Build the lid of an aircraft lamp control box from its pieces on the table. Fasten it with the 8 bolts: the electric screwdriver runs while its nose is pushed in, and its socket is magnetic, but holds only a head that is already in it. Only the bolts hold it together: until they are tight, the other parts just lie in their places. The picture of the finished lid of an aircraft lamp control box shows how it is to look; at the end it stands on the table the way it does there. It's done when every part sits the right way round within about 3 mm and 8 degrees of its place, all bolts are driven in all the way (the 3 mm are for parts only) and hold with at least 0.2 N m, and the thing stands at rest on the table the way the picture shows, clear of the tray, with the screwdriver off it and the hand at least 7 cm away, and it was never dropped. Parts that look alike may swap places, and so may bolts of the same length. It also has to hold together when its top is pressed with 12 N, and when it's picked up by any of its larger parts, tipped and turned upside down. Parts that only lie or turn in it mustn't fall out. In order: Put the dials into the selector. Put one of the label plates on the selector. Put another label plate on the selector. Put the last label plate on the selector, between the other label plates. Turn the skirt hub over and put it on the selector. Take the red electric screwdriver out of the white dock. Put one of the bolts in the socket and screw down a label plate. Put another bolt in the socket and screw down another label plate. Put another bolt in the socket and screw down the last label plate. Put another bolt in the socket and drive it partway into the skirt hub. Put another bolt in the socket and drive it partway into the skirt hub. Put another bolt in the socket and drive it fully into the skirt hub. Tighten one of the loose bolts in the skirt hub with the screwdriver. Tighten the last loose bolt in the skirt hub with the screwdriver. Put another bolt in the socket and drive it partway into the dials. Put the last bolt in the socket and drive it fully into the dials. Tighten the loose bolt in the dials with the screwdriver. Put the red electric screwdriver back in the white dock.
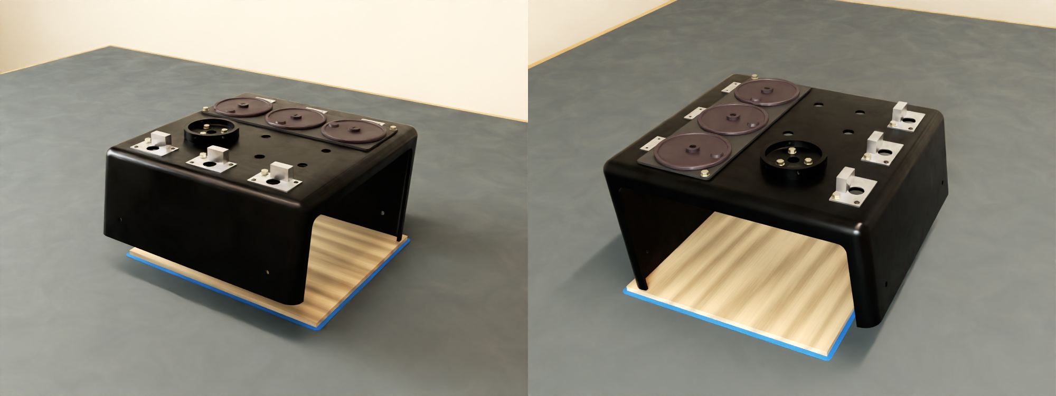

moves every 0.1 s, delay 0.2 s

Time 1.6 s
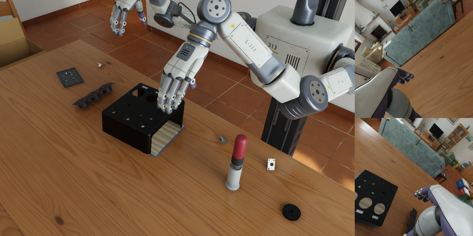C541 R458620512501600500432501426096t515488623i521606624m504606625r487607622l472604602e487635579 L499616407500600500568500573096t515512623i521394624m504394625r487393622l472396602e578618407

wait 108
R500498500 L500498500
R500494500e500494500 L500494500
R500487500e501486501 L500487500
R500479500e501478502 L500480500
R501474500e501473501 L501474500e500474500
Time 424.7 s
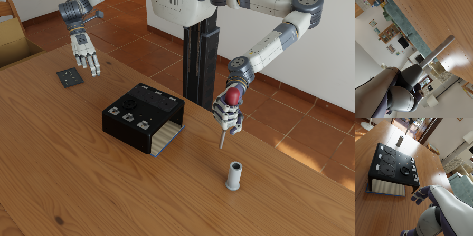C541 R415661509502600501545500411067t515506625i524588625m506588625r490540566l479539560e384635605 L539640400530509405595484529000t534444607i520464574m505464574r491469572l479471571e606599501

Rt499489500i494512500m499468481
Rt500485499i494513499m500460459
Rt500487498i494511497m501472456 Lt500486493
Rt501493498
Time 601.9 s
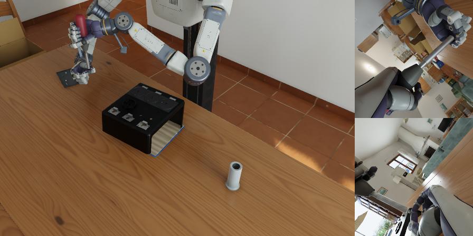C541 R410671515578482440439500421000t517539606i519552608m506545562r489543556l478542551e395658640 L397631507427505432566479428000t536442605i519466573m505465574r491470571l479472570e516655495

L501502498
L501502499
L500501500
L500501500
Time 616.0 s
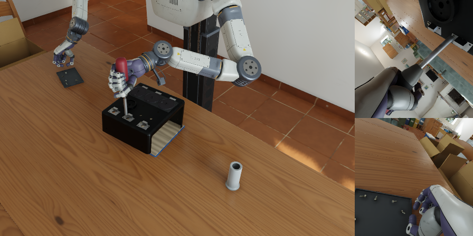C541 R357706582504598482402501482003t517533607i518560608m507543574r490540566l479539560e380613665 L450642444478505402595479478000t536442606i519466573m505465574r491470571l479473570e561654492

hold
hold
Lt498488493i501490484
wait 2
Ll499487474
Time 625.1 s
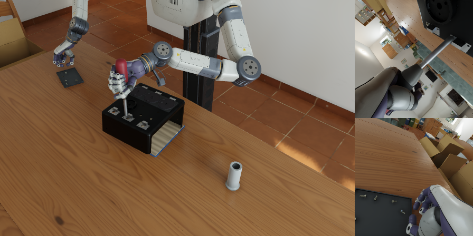C541 R357706582504598482402501482003t517533607i518560608m507543574r490540566l479539560e380613665 L450643443479506403595479478000t536442605i520466573m505465574r491470571l479473570e561653492

L501495501
hold
hold
hold
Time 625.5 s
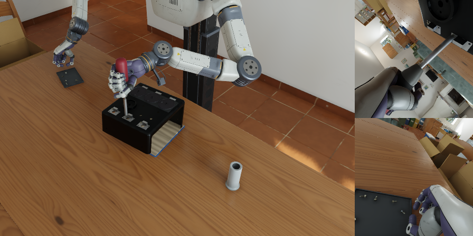C541 R357705582504598482402501482003t517533607i518560608m507543574r490540566l479539560e380613665 L450642443479505402595479478000t536442605i520466573m506465574r491470571l479473570e561653492

hold
hold
hold
L500499500m500492477
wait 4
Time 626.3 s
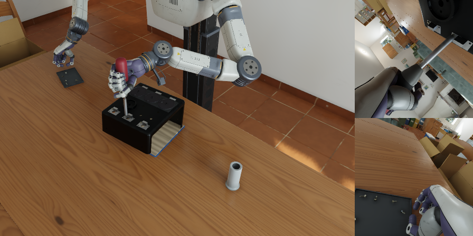C541 R357706582504598483402501482003t517533607i518560608m507543574r490540566l479539560e380613665 L450642443478505402595479478000t536442606i519466573m505465574r491470571l479473570e561653492

hold
hold
hold
Lt498488494i500490484
hold
hold
hold
hold
Li501490484
Lt498488493
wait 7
L501499502
L502499503
L504499505
L506500507
L507500505
L508499501
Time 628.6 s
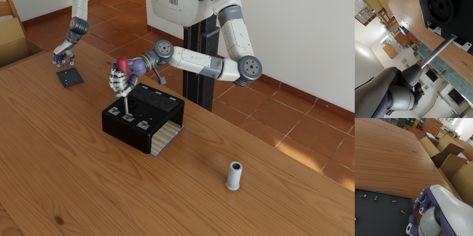C541 R357706582504598483402501482003t517533607i518560608m507543574r490540566l479539560e380613665 L451642444478505402595479478000t536442606i519466573m505465574r491470571l479473570e562653492

L506499497i502490484
L503500496
L500500496r499488475
L499499497
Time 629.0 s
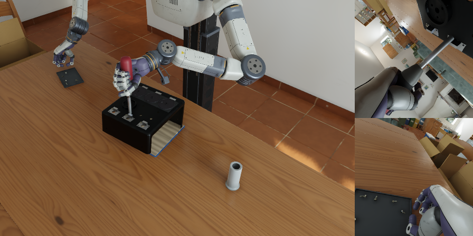C541 R357706582504598482402501482003t517533607i518560608m507543574r490540566l479539560e380613665 L453642445478505403595479478000t536442606i520466573m505465574r491470571l479473570e565652493

L499498498t498488493
L499498499
hold
Li501490484
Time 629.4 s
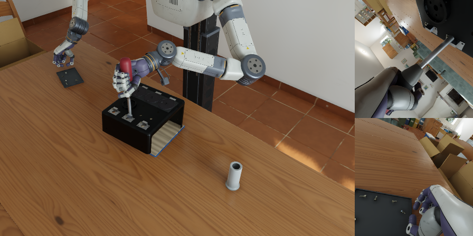C541 R357706582504598483402501482003t517533607i518560608m507543574r490540566l479539560e380613665 L453642444478506403595479478000t536441605i520466573m505465573r491470571l479473570e565652492

L499499501
L499499504
L496499504
L492500502
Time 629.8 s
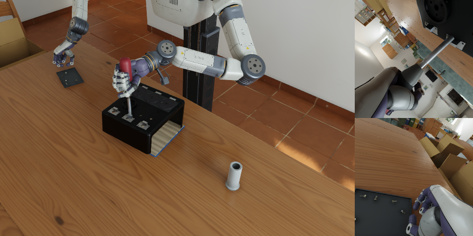C541 R357706582504598483402501482003t517533607i518560608m507543574r490540566l479539560e380613665 L453642444478506403595479478000t536441605i520466573m505465574r491470571l479473570e565652492

L491500498
L494500497
L498501497
L500503499i500490484
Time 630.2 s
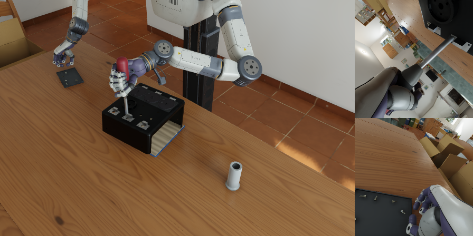C541 R357706582504598483402501482003t517533607i518560608m507543574r490540566l479539560e380613665 L450642444479505402595479478000t536441605i520466573m505465574r491470571l479473570e562653492

L500505500
L500507501
L500508500
Ll498487475
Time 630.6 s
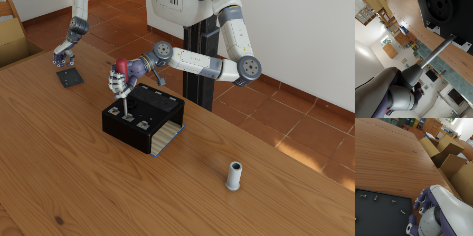C541 R357705582504598482402501482003t517533607i518560608m507543574r490540566l479539560e380613665 L450643443479505402595480478000t536441605i519466573m505465574r491470571l479473570e561653492

hold
hold
hold
Li501490484
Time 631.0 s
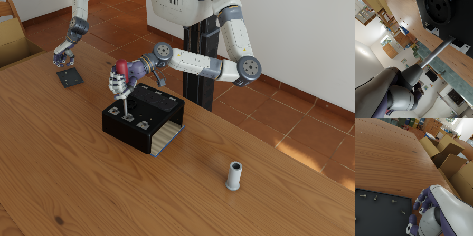C541 R357706582504598482402501482003t517533607i518560608m507543574r490540566l479539560e380613665 L450644443479506403595480478000t536441605i519466573m505465574r491470571l479473570e561654493

hold
hold
hold
hold
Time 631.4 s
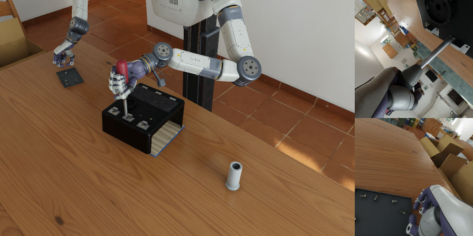C541 R357706582504598482402501482003t517533607i518560608m507543574r490540566l479539560e380613665 L450644443479506403595480478000t536441605i519466573m505465574r491471571l479473570e561654493

hold
hold
L500502500
L500499500i502490485
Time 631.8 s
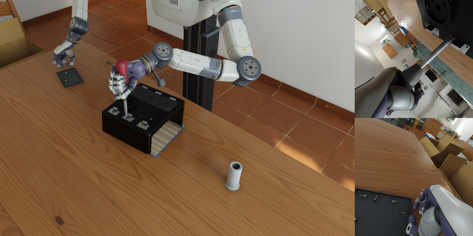C541 R357706582504598482402501482003t517533607i518560608m507543574r490540566l479539560e380613665 L450644443479506402595480478000t536441605i519466573m505466574r491470571l479473570e561654493

hold
L500500500
hold
hold
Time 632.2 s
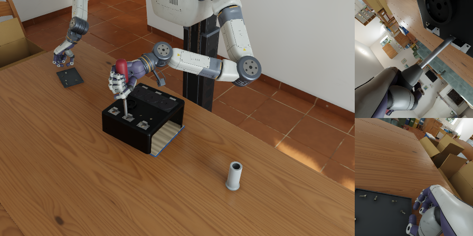C541 R357706582504598482402501482003t517533607i518560608m507543574r490540566l479539560e380613665 L450644443479506403595479478000t536441605i520466573m505466574r491470571l479473570e561654492

hold
Li501490484
hold
hold
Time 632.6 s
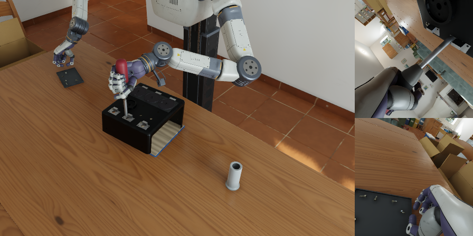C541 R357706582504598482402501482003t517533607i518560608m507543574r490540566l479539560e380613665 L450644443479506402595479478000t536441605i520466573m505466574r491470571l479473570e561654492

hold
L500502500
L500503500
L500504500
L500505500
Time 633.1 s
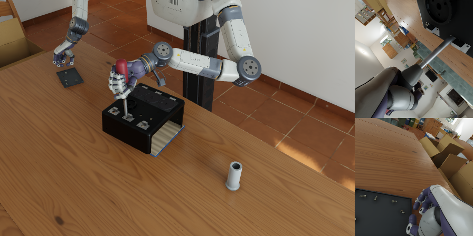C541 R357706582504598482402501482003t517533607i518560608m507543574r490540566l479539560e380613665 L450644443479506402595479478000t536441605i520466573m505466574r491470571l479473570e561654492

hold
L500504500
L500505500
Li501490484
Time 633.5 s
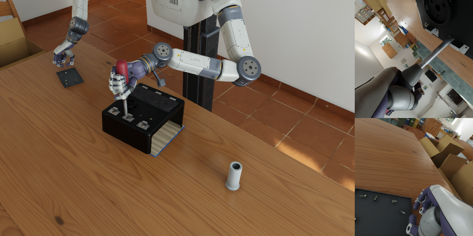C541 R357705582504598482402501482003t517533607i518560608m507543574r490540566l479539560e380613665 L450644443479506402595480478000t536441605i520466573m505466574r491471571l479473570e561654493

hold
hold
hold
hold
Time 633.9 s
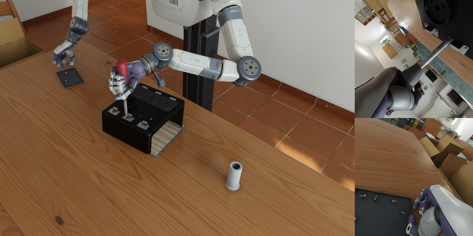C541 R357706582504598482402501482003t517533607i518560608m507543574r490540566l479539560e380613665 L450645443479506402595480478000t536441605i520466573m505466574r491471571l479473570e561654493

hold
hold
hold
hold
